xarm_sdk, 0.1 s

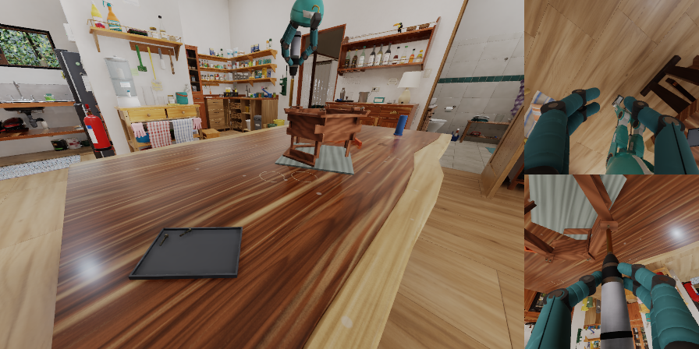R 570 -599 332, 45 -24 -86, 52 86 3, 19, tips 0 -19 145, 12 16 146, -12 18 146. L 419 524 291, 0 0 -100, 55 -83 0, 33, tips 0 26 146, 12 -24 147, -12 -24 146. Base. Head -44 25. Camera 168 -64 233, 65 -63 -42, -70 -72 0
right.set_servo_cartesian([570.2, -599.0, 332.0, 177.7, 30.8, 147.7])
right.set_gripper_position(130)
right.move_thumb(0.0, -19.2, 144.7)
right.move_index(11.5, 16.2, 146.3)
right.move_middle(-11.5, 18.3, 146.1)
left.set_servo_cartesian([418.8, 524.3, 290.7, 179.9, 0.2, 33.6])
left.set_gripper_position(223)
left.move_thumb(0.0, 26.0, 145.8)
left.move_index(11.5, -24.4, 147.1)
left.move_middle(-11.5, -24.1, 146.3)
base.move(0.0, 0.0, 0.0)
head.move(-44.1, 24.9)

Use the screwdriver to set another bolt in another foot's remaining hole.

right.set_servo_cartesian([569.5, -599.5, 327.1, 177.8, 30.3, 147.7])
right.set_gripper_position(31)
right.move_thumb(0.0, 5.2, 133.1)
right.move_index(11.5, -1.1, 138.5)
right.move_middle(-11.5, -3.7, 137.1)
left.set_servo_cartesian([419.1, 524.0, 291.9, 179.9, 0.2, 33.6])
left.move_thumb(0.0, 25.9, 145.9)
left.move_index(11.5, -24.5, 147.0)
left.move_middle(-11.5, -24.0, 146.3)
base.move(0.0, 0.1, 0.0)
